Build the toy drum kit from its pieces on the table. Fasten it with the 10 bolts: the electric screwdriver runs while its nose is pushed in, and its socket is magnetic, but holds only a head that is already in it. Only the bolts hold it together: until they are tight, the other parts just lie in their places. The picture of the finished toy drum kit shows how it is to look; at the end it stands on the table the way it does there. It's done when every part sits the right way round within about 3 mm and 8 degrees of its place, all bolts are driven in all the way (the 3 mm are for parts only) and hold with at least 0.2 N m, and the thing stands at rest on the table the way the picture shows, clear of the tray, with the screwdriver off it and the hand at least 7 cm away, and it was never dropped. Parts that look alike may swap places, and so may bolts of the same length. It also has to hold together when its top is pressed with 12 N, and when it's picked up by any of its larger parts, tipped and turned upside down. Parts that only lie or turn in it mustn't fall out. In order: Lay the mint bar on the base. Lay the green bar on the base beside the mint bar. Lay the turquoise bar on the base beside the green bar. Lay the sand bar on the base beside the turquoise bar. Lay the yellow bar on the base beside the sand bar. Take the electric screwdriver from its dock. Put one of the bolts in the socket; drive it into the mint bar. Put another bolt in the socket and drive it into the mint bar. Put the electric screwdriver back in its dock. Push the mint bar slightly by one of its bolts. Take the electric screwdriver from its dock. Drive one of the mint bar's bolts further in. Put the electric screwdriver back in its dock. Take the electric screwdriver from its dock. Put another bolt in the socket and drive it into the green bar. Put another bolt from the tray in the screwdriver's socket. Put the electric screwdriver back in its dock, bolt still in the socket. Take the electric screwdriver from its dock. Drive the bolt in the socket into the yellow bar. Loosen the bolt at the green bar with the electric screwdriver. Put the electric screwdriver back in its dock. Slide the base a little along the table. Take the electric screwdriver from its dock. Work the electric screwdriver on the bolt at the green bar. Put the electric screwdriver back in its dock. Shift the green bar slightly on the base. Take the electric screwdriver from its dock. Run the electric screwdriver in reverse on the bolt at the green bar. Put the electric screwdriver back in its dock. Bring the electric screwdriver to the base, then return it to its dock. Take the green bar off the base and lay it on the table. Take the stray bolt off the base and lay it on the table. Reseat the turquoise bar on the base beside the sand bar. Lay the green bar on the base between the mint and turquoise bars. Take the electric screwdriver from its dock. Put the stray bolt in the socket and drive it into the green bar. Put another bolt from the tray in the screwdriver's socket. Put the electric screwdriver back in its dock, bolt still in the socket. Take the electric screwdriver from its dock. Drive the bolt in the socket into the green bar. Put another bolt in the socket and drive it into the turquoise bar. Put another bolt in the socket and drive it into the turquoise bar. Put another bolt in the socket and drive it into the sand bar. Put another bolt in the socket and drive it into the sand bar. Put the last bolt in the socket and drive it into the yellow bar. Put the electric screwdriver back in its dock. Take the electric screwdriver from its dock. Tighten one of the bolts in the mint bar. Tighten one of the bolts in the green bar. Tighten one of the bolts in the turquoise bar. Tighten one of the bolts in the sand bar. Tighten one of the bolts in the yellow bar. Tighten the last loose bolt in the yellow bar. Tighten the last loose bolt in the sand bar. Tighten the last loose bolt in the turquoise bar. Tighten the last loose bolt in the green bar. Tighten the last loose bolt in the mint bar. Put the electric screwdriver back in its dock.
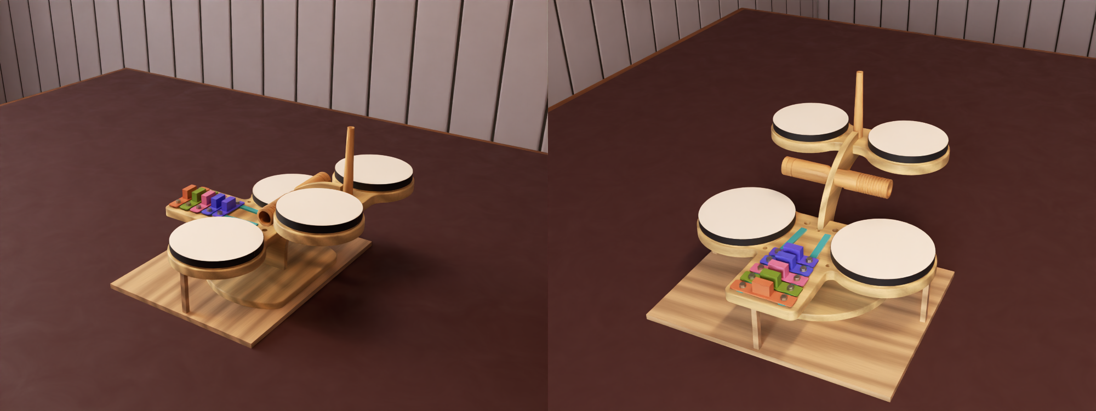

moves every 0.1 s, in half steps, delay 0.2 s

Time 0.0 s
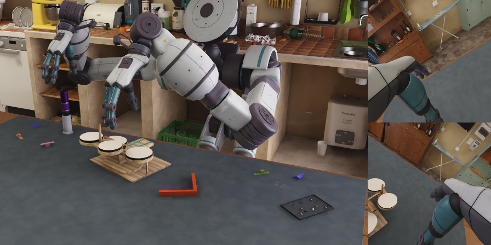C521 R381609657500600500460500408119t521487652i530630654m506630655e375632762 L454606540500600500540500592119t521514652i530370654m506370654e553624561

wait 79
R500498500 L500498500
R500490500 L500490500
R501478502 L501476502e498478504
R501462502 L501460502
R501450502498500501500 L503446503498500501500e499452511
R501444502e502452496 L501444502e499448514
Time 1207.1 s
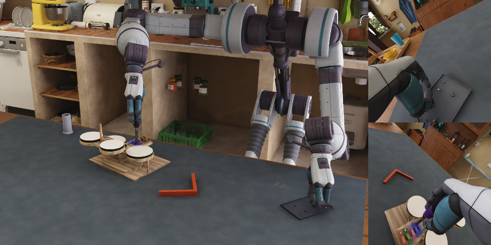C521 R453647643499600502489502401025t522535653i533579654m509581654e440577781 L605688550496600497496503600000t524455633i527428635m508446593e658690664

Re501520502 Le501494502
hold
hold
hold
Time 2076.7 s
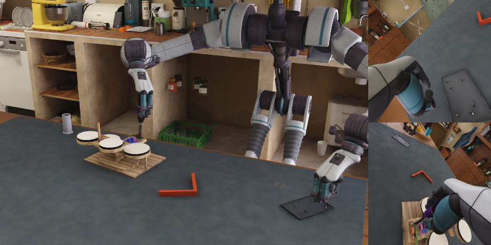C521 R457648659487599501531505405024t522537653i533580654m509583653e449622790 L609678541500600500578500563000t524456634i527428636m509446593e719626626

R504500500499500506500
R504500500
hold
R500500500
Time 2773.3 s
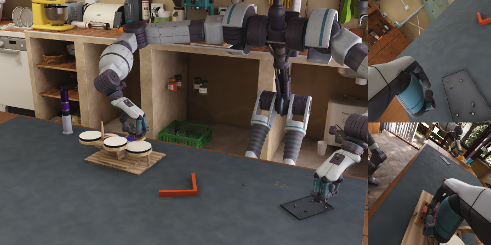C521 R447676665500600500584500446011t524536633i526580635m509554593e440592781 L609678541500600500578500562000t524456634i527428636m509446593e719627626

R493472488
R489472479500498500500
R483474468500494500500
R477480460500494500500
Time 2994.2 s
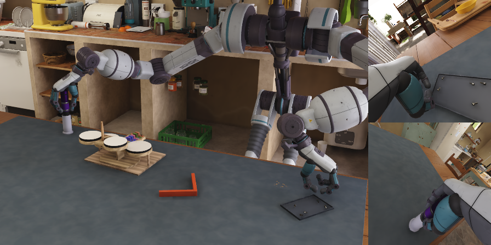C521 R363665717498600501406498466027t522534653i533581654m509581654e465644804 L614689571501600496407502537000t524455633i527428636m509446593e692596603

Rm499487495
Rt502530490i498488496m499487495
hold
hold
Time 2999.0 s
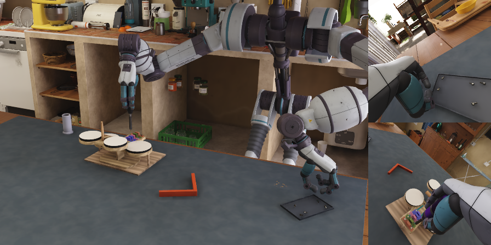C521 R444642669500600501489501401025t521535653i534580654m508581654e457638794 L614689571501600496407503537000t524455633i527428636m509446593e691596603

hold
hold
hold
hold
hold
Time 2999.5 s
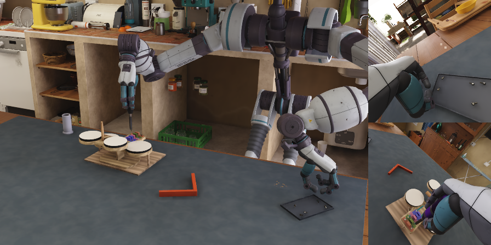C521 R444642668500600501489501401025t521535653i534580654m508581654e458638794 L614689571501600496407503537000t524455633i527428636m509446593e692596603

Re496490505
Re488466519
Rm500488495e480446529
Re480436532
Re481436530
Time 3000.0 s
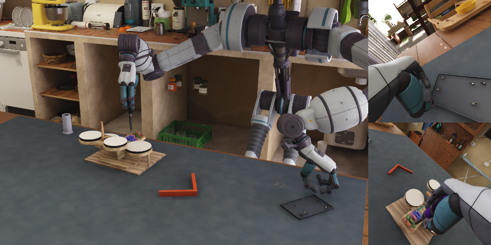C521 R444642668500600501489501401025t521535653i534580654m508581654e455632797 L614689571501600496407503537000t524455633i527428636m509446593e691596603

Re482432528
Re484434524
Re489454516
hold
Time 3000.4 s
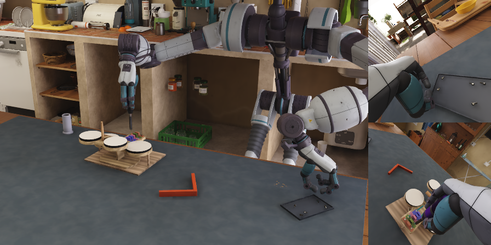C521 R444642668500600501489501401025t521535653i534580654m508581654e451618803 L614689571501600496407503537000t524455633i527428636m509446593e692596603

hold
hold
hold
hold
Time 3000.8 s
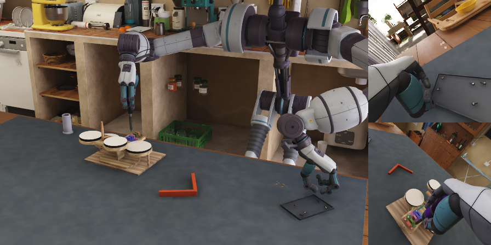C521 R444642668500600501489501401025t521535653i534580654m508581654e451616804 L614689571501600496407503537000t524455633i527428636m509446593e692597603

hold
hold
hold
hold
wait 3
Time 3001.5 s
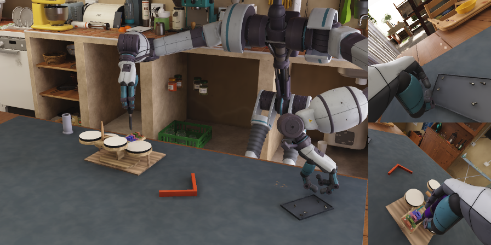C521 R444642668500600501489501401025t521535653i534580654m508581654e451616804 L614689571501600496407503537000t524455633i527428636m509446593e692597603

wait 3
R498500501
R498506504
R496512505
R494514506
R496512505i498490497
R498506504
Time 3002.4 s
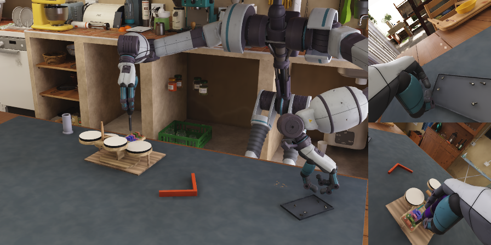C521 R443645669500600501490501401025t521535653i534580654m508581654e452618805 L614689571501600496407502537000t524455633i527428636m509446593e692597603

R499502503
hold
hold
hold
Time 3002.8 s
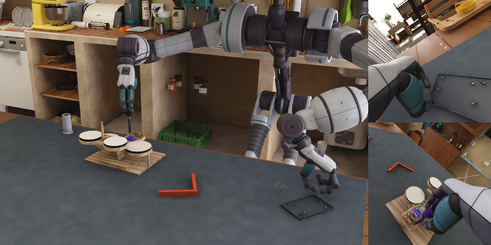C521 R442646670500600501489501401025t521535653i533580654m508581654e452619805 L614689571501600496407503537000t524455633i527428636m509446593e692597603

hold
hold
hold
hold
R500498500
R500500500
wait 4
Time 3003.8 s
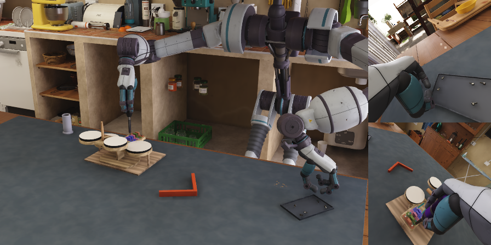C521 R442646670500600501489501401025t521535653i533580654m508581654e452619805 L614689571501600496407503537000t524455633i527428636m509446593e692597603

hold
hold
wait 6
Re496478505
R502500499
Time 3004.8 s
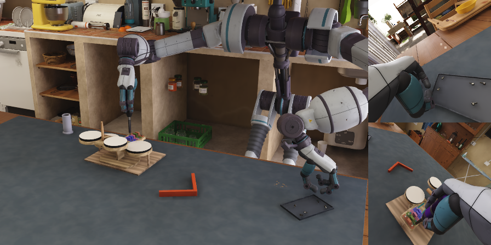C521 R442646670500600501489501401025t521535653i533580654m508581654e452619805 L614689571501600496407503537000t524455633i527428636m509446593e692597603

R500498500
hold
R500496500
hold
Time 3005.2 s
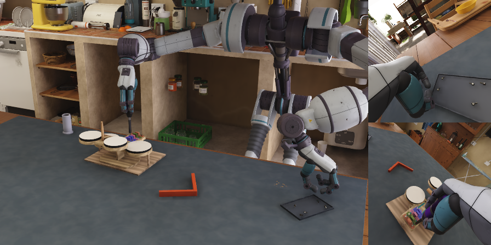C521 R442647670500600501489501401025t521535653i533580654m508581654e452616806 L614689571501600496407503537000t524455633i527428636m509446593e691596603

hold
R500498500
hold
hold
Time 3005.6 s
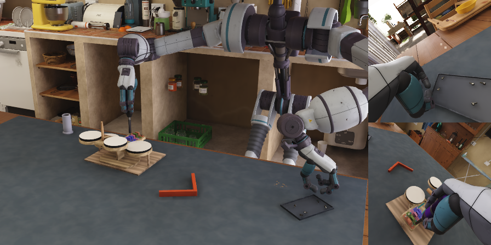C521 R442647670500600501489501401025t521535653i533580654m508581654e452616806 L614689571501600496407503537000t524455633i527428636m509446593e692596603

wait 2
Re497488502
hold
R500498500501500502500
hold
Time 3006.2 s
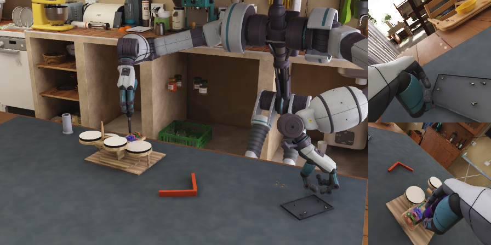C521 R442647670500600501489501401025t521535653i533580654m508581654e452615806 L614689571501600496407503537000t524455633i527428636m509446593e692597603

hold
hold
R501500502
hold
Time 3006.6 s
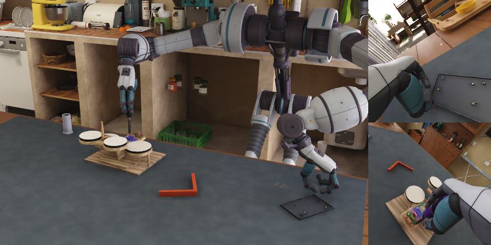C521 R442647670500600501489501401025t521535653i533580654m508581654e451614806 L614689571501600496407503537000t524455633i527428636m509446593e692597603

hold
hold
hold
hold
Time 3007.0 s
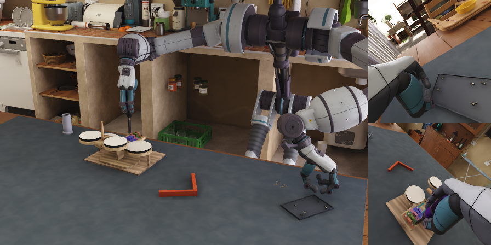C521 R442647670499600501489501401025t521535653i533580654m508581654e452615806 L614689571501600496407502537000t524455633i527428636m509446593e692597603

hold
hold
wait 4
R502496499
R503496498
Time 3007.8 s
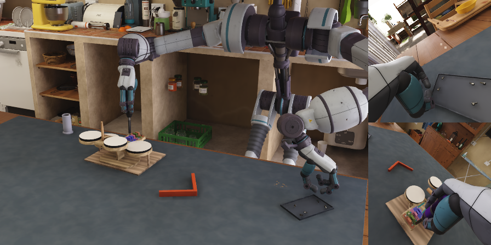C521 R442647670499600501489501401025t521535653i533580654m508581654e452615806 L614689571501600496407502537000t524455633i527428636m509446593e692597603

R505496497499502498500
R508496497
R506496499500500500500
hold
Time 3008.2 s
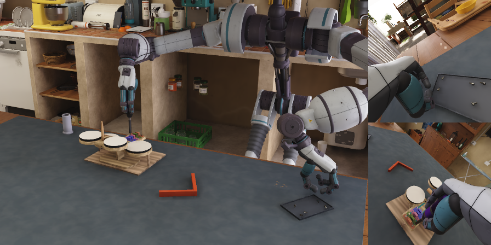C521 R443647669500600501489501401025t521535653i533580654m508581654e452615806 L614689571501600496407503537000t524455633i527428636m509446593e692597603

R502496499
hold
hold
hold
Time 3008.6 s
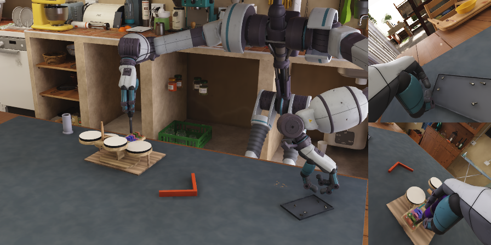C521 R444647669500600501489501401025t521535653i533580654m508581654e451614806 L614689571501600496407503537000t524455633i527428636m509446593e692597603

hold
R500498500
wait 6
Rm501488495
R502498499
hold
R500498500
hold
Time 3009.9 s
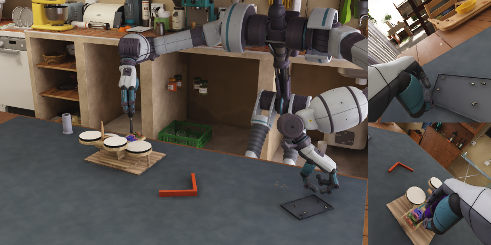C521 R444647669500600501489501401025t521535653i534580654m510582654e451614806 L614689571501600496407503537000t524455633i527428636m509446593e692597603

R500500500
hold
R501498502
hold
R498498501
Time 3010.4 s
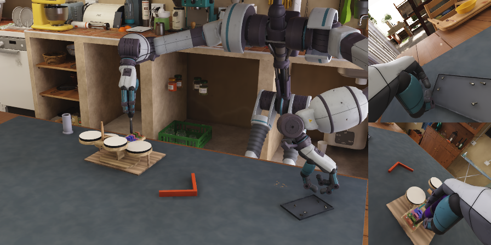C521 R444647669500600501489501401025t521535653i534580654m510582654e451614806 L614689571501600496407503537000t524455633i527428636m509446593e692597603

hold
R497498499
R499498498
R500498496
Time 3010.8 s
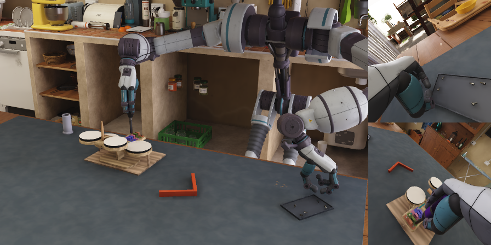C521 R444647669500600501489501401025t521535653i534580654m510582654e451614806 L614689571501600496407503537000t524455633i527428636m509446593e692597603

R502498496
R503498498
R504498500
R504498502
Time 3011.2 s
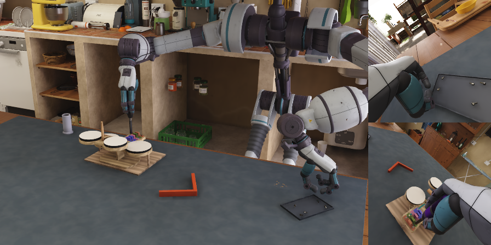C521 R444647669500600501489501401025t521535653i534580654m510582654e451614805 L614689571501600496407503537000t524455633i527428636m509446593e692597603

hold
R502500503
R500498504
R498498504
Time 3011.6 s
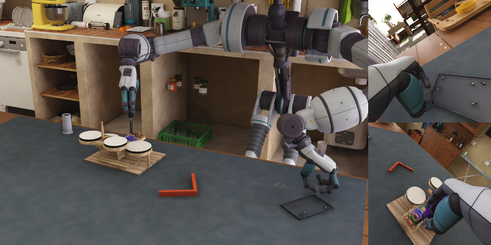C521 R444647669500600501489501401025t521535653i534580654m510582654e451614806 L614689571501600496407502537000t524455633i527428636m509446593e692597603

hold
R497498499
R498498497
R498498497
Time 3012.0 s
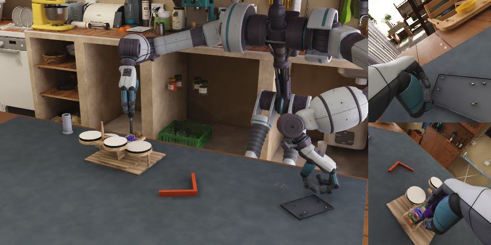C521 R444647669500600501489501401025t521535653i534580654m510582654e451615806 L614689571501600496407502537000t524455633i527428636m509446593e692597603

R501498497
R501498497
R503498498
Rt503526491
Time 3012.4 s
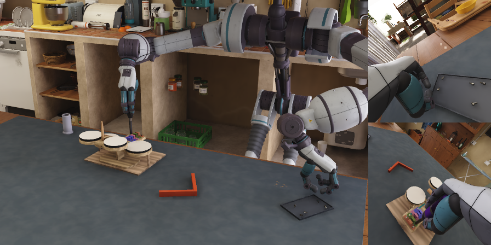C521 R444647669500600501489501401025t521535653i534580654m510582654e451614805 L614689571501600496407503537000t524455633i527428636m509446593e692597603

R504498502
R502500503
R502500503m499487495
hold
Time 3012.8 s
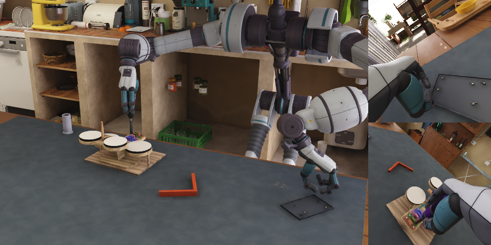C521 R444648669500600501489501401025t522536653i534581654m510582654e451614806 L614689571501600496407502537000t524455633i527428636m509446593e692597603

R498496501
Rt502526491
R500498500
R499500498
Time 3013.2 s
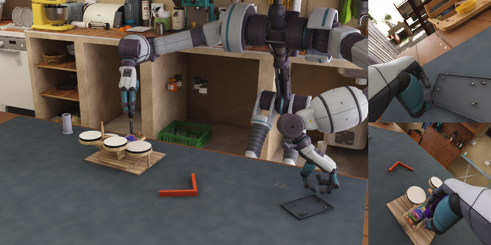C521 R444648669500600501489501401025t522536653i534581654m509582654e451615806 L614689571501600496407502537000t524455633i527428636m509446593e692597603

hold
hold
hold
hold
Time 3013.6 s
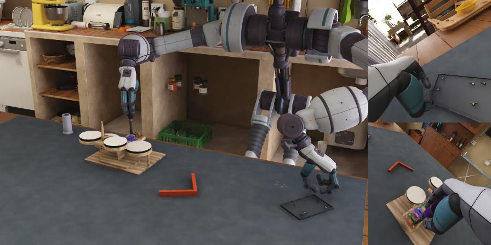C521 R444648669500600501489501401025t522536653i534581654m509582654e451615806 L614689571501600496407503537000t524455633i527428636m509446593e692597603

Re492458510
hold
hold
Rt501526491
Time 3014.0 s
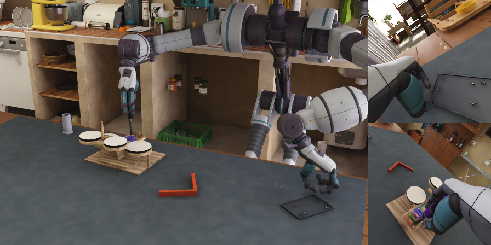C521 R444648669500600501489501401025t522536653i534581654m509582654e450609807 L614689571501600496407502537000t524455633i527428636m509446593e691596603

R500500500
hold
hold
hold
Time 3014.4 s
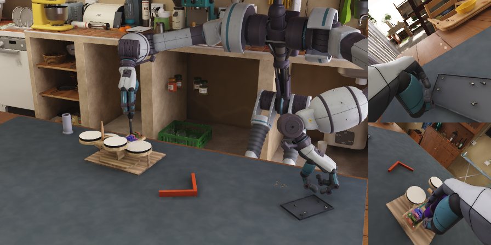C521 R444648669500600501489501401025t522536653i534581654m509582654e450610807 L614689571501600496407503537000t524455633i527428636m509446593e692596603

hold
hold
hold
hold
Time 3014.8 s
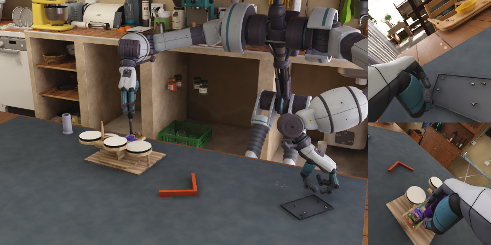C521 R444648669500600501489501401025t522536653i534581654m509582654e450610807 L614689571501600496407503537000t524455633i527428636m509446593e692596603

hold
hold
hold
hold
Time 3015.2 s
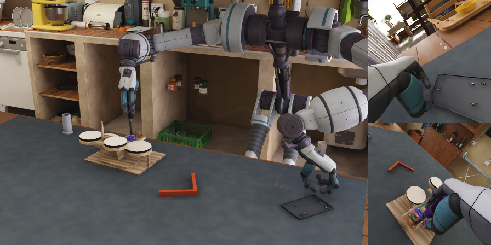C521 R444648669500600501489501401025t522536653i534581654m509582654e450610807 L614689571501600496407502537000t524455633i527428636m509446593e692596603

hold
hold
hold
hold
